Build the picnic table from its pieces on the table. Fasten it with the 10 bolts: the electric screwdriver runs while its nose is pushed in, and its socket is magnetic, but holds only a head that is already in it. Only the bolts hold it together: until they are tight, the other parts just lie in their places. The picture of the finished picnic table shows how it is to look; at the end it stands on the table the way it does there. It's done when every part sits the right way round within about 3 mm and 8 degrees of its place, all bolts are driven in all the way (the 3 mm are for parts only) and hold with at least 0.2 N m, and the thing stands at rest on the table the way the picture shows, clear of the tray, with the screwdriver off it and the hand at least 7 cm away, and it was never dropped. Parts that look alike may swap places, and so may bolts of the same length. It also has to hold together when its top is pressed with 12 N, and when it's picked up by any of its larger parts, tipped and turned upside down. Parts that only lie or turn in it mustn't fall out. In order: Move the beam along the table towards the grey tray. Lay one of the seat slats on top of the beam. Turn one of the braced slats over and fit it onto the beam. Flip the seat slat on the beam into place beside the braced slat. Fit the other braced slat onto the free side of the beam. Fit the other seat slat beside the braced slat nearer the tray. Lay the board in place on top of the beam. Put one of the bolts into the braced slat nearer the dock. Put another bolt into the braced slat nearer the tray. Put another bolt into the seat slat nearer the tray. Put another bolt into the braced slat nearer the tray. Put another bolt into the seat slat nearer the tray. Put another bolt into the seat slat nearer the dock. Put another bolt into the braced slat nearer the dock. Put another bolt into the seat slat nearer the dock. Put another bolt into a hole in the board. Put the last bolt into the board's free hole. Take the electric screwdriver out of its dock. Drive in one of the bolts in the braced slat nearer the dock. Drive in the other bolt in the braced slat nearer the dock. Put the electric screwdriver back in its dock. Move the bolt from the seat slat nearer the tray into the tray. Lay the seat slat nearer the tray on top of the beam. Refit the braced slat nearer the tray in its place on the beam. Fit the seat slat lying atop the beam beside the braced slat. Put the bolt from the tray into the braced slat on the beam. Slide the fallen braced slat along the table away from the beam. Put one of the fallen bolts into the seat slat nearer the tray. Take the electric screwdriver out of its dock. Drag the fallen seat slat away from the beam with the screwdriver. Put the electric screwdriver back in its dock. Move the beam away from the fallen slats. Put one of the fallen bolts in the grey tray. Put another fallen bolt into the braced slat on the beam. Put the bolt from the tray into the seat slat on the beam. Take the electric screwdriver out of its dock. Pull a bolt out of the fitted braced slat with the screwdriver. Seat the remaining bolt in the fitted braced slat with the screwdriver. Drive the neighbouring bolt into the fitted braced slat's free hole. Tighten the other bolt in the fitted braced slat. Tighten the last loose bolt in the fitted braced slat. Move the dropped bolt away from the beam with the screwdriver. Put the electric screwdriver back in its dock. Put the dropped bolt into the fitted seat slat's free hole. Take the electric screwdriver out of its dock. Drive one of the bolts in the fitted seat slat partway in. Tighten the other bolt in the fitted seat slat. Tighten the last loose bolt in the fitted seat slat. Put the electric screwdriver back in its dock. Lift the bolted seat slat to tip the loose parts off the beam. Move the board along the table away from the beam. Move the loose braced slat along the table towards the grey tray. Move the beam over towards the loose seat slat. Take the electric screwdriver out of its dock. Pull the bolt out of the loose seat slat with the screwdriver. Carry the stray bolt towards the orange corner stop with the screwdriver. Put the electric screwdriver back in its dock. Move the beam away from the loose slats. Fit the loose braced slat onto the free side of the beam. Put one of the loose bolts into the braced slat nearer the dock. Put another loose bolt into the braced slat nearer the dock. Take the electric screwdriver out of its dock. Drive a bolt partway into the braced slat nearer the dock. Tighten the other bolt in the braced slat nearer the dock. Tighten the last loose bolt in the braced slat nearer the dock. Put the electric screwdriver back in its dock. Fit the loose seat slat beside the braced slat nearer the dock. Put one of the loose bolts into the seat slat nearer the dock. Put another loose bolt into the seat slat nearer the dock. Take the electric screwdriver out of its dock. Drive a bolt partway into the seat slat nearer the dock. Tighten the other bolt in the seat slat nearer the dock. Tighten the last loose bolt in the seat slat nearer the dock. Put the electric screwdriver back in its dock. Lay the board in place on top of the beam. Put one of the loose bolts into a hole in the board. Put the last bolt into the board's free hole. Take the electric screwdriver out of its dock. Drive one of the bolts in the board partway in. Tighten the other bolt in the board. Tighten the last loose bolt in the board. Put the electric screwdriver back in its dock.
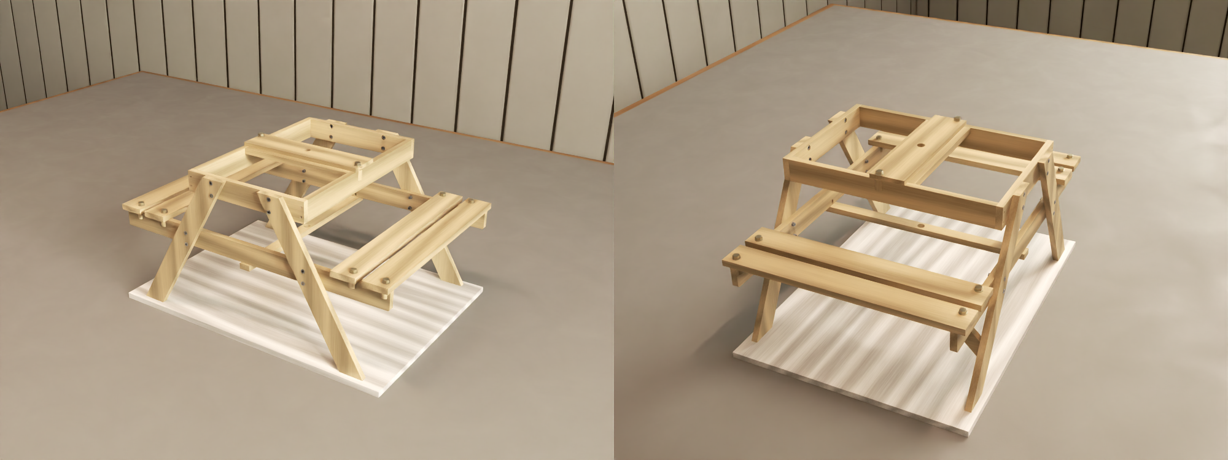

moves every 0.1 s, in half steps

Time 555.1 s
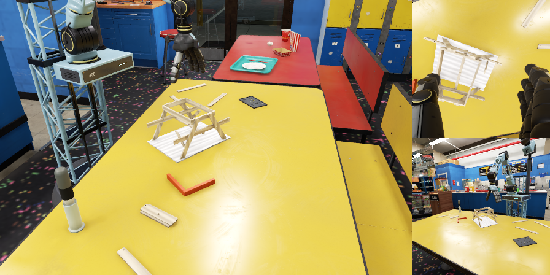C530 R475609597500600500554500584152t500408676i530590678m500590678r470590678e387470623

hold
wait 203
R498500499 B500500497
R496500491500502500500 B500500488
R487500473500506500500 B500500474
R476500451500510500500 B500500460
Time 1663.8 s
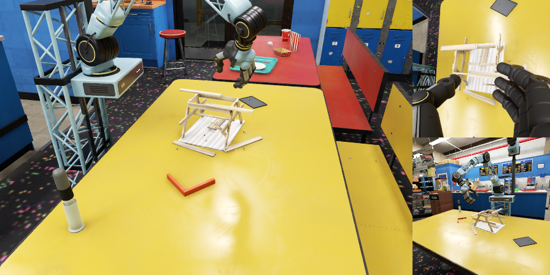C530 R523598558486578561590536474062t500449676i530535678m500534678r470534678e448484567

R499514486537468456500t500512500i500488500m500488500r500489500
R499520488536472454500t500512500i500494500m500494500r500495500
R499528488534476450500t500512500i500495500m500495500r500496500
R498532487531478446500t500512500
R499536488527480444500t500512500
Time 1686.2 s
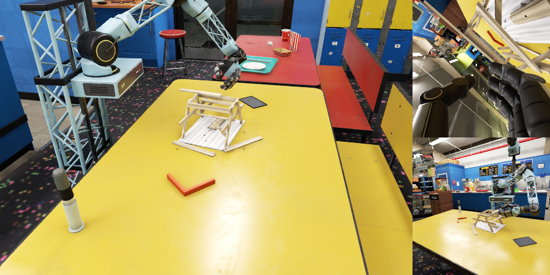C530 R517627629468512406580556480023t500476676i530523678m500522678r470522679e462534685

R465496502480504440500e451500549
R467496503479502441500
R467498503479502441500
R467500503479504441500
R467500503477504440500
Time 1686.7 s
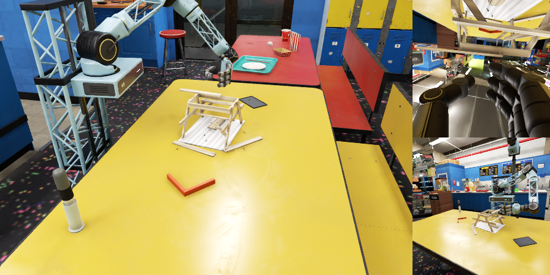C530 R509626629471511405596505472023t500476676i530523678m500522678r470522679e448535697

R469500504477502440500
R467502503480502440500
R467504503480502440500
R468506501479502441500
R468508501479502441500
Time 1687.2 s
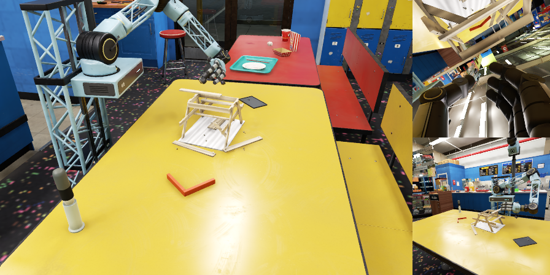C530 R500627630474507404578442475023t500476676i530523678m500522678r470522679e434543710

R468510501479502441500
R468512501479504441500
R470518502479504441500
R469526499479502441500
R470530497480502444500
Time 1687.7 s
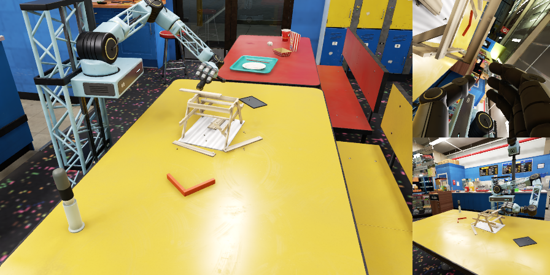C530 R491631630474502403533406489023t500476676i530523678m500522678r470522679e421559720

R472532494483502448500
R477530488486502458500
R483522482490502472500
R488512480494502486500
R492504482
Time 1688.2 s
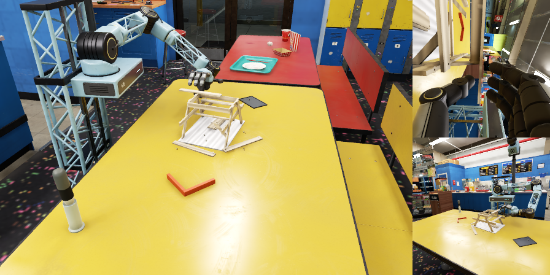C530 R486638626472499404500400501023t500476676i530523678m500522678r470522679e414573724

R497500489
hold
hold
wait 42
R497500501
R496500503
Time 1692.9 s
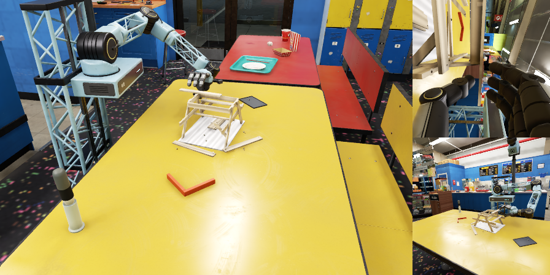C530 R485638625472499404500400501023t500476676i530523678m500522678r470522679e414573724

hold
hold
R498500499503498499500
R496500498
R496498498500500500500
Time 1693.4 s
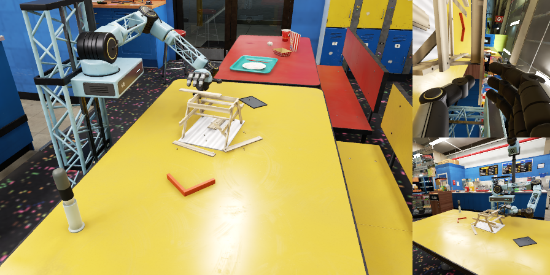C530 R484638625473501404500400500023t500476676i530523678m500522678r470522679e413572724

hold
hold
hold
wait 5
R497500494
R494500486
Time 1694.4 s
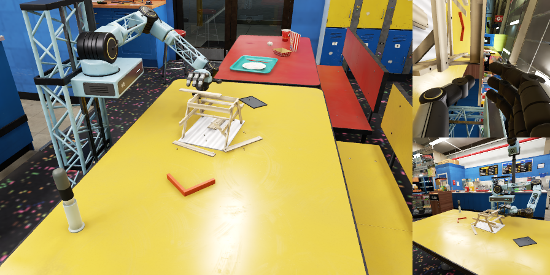C530 R484638624473500404500400500023t500476676i530523678m500522678r470522679e413572724

R493498476
R494498469
R495500472
R494500481
R498500492
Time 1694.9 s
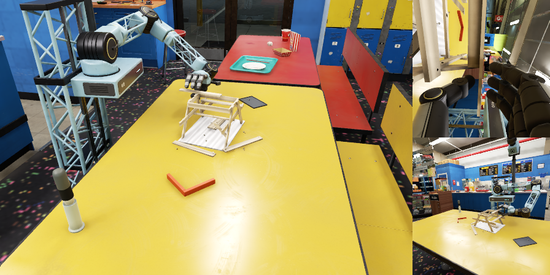C530 R482638618473500404500400500023t500476676i530523678m500522678r470522679e413573724

R499500497
Rt500502500i500498500m500498500r500497500
Rt500505500i500495500m500495500r500494500
Rt500506500i500494500m500494500r500494500
Rt500506500i500494500m500494500r500493500
Rt500506500i500494500m500494500r500493500
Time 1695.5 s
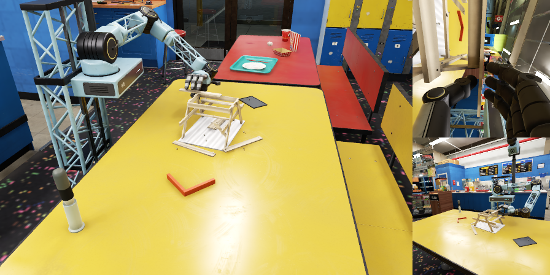C530 R482638618473500404500400500013t500481676i530517678m500517678r470516679e413573724

Rt500506500i500494500m500494500r500493500
Rt500506500i500494500m500494500r500493500
Rt500506499i500494499m500494499r500495499
Rt500502499i500498499m500499499r500497499
Rt500505498i500498499m500498499r500497498
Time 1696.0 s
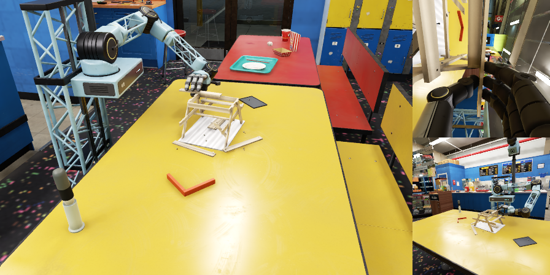C530 R482638618473500404500400500002t500485677i530511679m500511679r470510679e413573724

hold
hold
Rt500505498
hold
hold
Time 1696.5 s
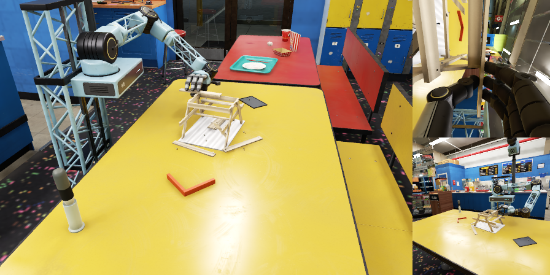C530 R482638618473500404500400500002t500485676i530512679m500511678r470510679e413573724

hold
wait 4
R499496502
R502492508
R508484518
R519478528
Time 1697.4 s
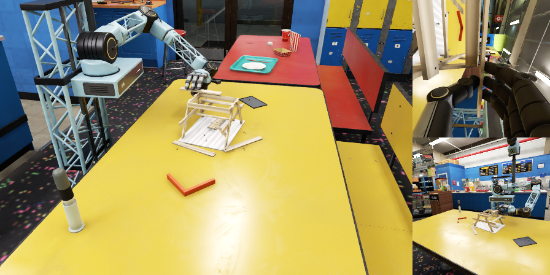C530 R483636620473500404500400500002t500485676i530512679m500511678r470510679e413571724

R532478538499500502500
R544484541496500503500
R558496536495500502500
R567512527495500502500
R571530520496500503500i500497499
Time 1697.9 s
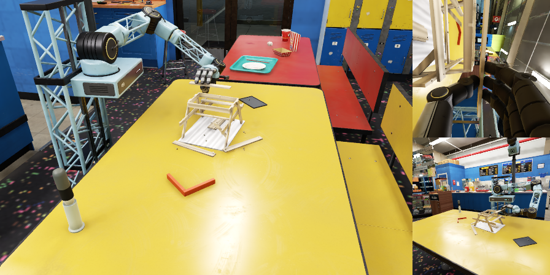C530 R496633630473497404501400502002t500485676i530512679m500511678r470510679e420574722

R569544514497500501500
R562550511
R554552504498498499500
R539548496499498497500
R522538489
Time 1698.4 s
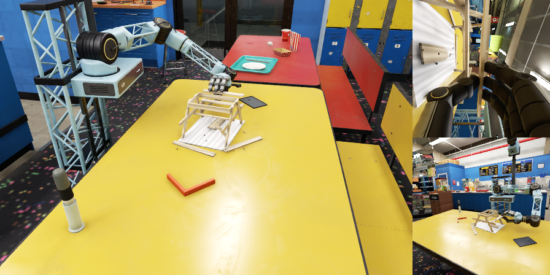C530 R512646633473495404501400504002t500485676i530512679m500511678r470510679e433587717

R505526482
R497516480
R495510484
R496506491
hold
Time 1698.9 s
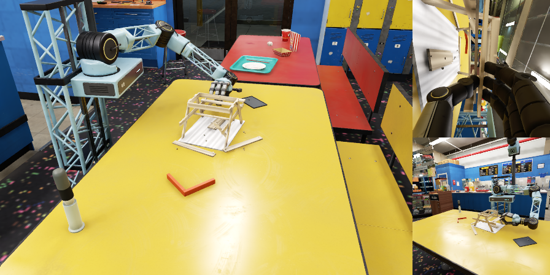C530 R512650629473496404501400504002t500485676i530512679m500511678r470510679e435590716

R499500497
hold
hold
hold
hold
R500500500
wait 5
R498502499
R498504499499500502500
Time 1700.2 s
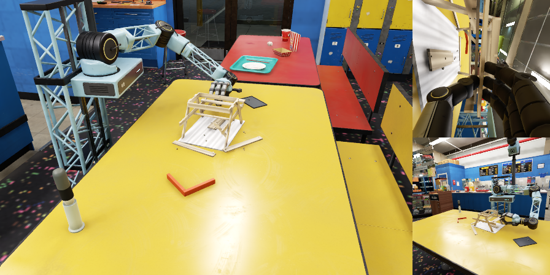C530 R512651629474496404501400504002t500485676i530512679m500511678r470510679e435590716

R499508497r500498499
R499508497501500503500
R499506497501498503500
R498502499t500505498r500497499
hold
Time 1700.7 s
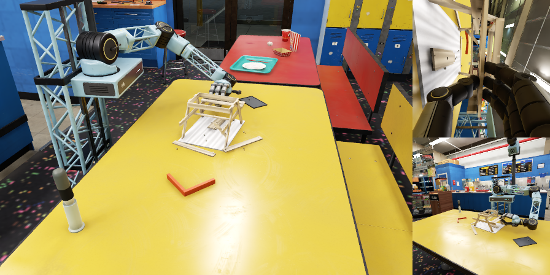C530 R511652628474495403503400504002t500485676i530511678m500511678r470510679e435592716

hold
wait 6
Rt500503498i500499499m500499499r500498499
Rt500501500i500499500m500499500r500499500
Rt500499500i500501500m500501500r500501500
hold
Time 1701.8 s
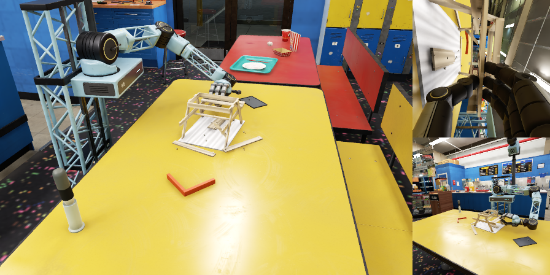C530 R511652628474495403503400504004t500484677i530512679m500512679r470511679e435592716

Rt500499500i500501500m500502500r500502500
Rt500499500i500502500
Rt500495500i500505500m500504500r500504500
Rt500493500i500507500m500507500r500508500
Rt500494499r500507499
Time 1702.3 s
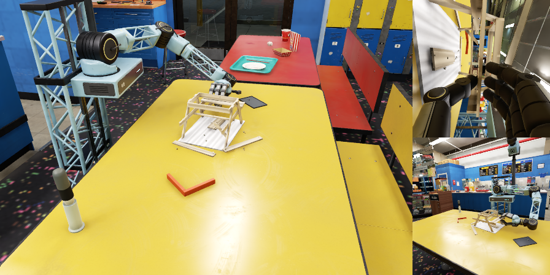C530 R511652628474495403503400504012t500480677i530516678m500516678r470515679e435592716

Rt500497499
hold
hold
R501500503t500501500
R502500508
R504500518
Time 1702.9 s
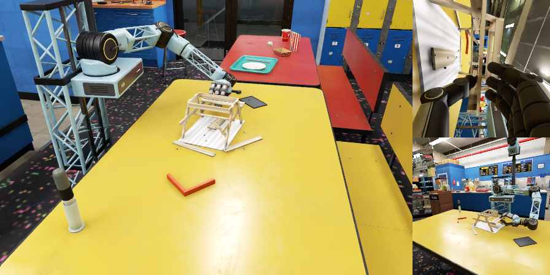C530 R511652629474495403503400504018t500478676i530520679m500520679r470520678e435592716

R508498532
R512494541
R511482542
R511466540
R510450537
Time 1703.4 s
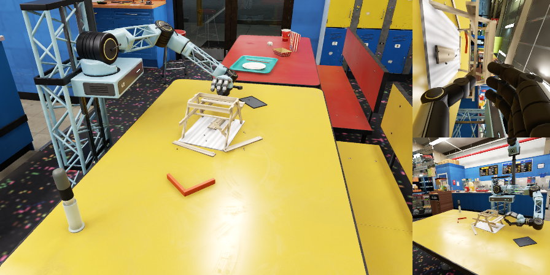C530 R514648639475495403503400504018t500478676i530520679m500520679r470520678e434590716

R508446532
R506458519
R504472509
R501488503499502502500
hold
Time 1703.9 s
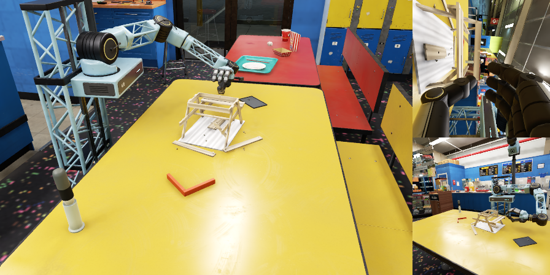C530 R516639644474496403503400504018t500479676i530520679m500520679r470520678e433584717

R500500500500500500500
hold
hold
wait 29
Rt500496502i500505501m500503501r500505502
Rt500480506i500524506m500520505r500522505
